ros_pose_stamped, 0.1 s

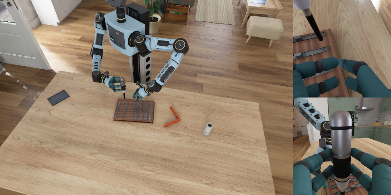R 325 298 204, -34 94 2, 94 34 0, 26, tips 18 -22 130, 19 20 131, -19 21 131, -19 -21 131. L 249 342 80, 29 -64 -71, -91 -41 0, 0, tips 1 -1 132, 19 -13 105, -19 -13 106, -19 13 106. Base. Camera 826 1067 1166, -44 -46 -77, -72 70 -1
right_pose: {position: {x: 0.3254, y: 0.2981, z: 0.2035}, orientation: {x: -0.404, y: -0.573, z: -0.411, w: 0.582}}
right_gripper: {position: 0.0257}
right_thumb: {thumb_x: 0.0182, thumb_y: -0.0215, thumb_z: 0.1303}
right_index: {index_x: 0.0186, index_y: 0.0204, index_z: 0.1307}
right_middle: {middle_x: -0.0186, middle_y: 0.0207, middle_z: 0.1307}
right_ring: {ring_x: -0.0186, ring_y: -0.0212, ring_z: 0.1308}
left_pose: {position: {x: 0.2495, y: 0.3416, z: 0.0805}, orientation: {x: 0.777, y: -0.500, z: 0.322, w: 0.207}}
left_gripper: {position: 0.0000}
left_thumb: {thumb_x: 0.0013, thumb_y: -0.0009, thumb_z: 0.1320}
left_index: {index_x: 0.0186, index_y: -0.0128, index_z: 0.1053}
left_middle: {middle_x: -0.0186, middle_y: -0.0126, middle_z: 0.1058}
left_ring: {ring_x: -0.0186, ring_y: 0.0127, ring_z: 0.1058}
base: {forward: 0.0000, left: 0.0000, turn_left: 0.000}

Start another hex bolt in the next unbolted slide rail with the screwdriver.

right_pose: {position: {x: 0.3239, y: 0.3007, z: 0.2039}, orientation: {x: -0.404, y: -0.574, z: -0.411, w: 0.582}}
right_gripper: {position: 0.0108}
right_thumb: {thumb_x: 0.0178, thumb_y: -0.0012, thumb_z: 0.1225}
right_index: {index_x: 0.0176, index_y: -0.0116, index_z: 0.1137}
right_middle: {middle_x: -0.0196, middle_y: -0.0114, middle_z: 0.1147}
right_ring: {ring_x: -0.0196, ring_y: 0.0107, ring_z: 0.1148}
left_pose: {position: {x: 0.2485, y: 0.3436, z: 0.0799}, orientation: {x: 0.776, y: -0.500, z: 0.323, w: 0.208}}
left_index: {index_x: 0.0186, index_y: -0.0129, index_z: 0.1052}
left_middle: {middle_x: -0.0186, middle_y: -0.0127, middle_z: 0.1058}
left_ring: {ring_x: -0.0186, ring_y: 0.0129, ring_z: 0.1059}
